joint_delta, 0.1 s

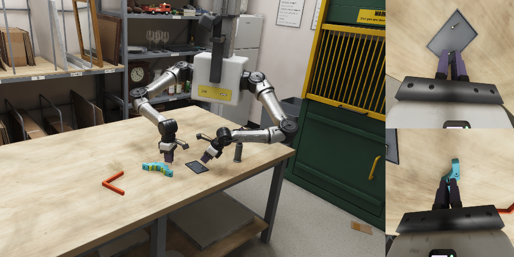R joints 73 21 -87 80 -103 80 -32, 577 -69 86, -1 8 -100, 100 0 -1, 6. L joints 57 40 -79 108 77 -60 -28, 453 81 66, -1 -51 -86, -100 0 1, 11. Torso joints 310. Base. Camera 1819 458 834, -87 -29 -39, -34 94 7

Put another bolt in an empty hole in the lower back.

R506479483456488516484494 B500500500
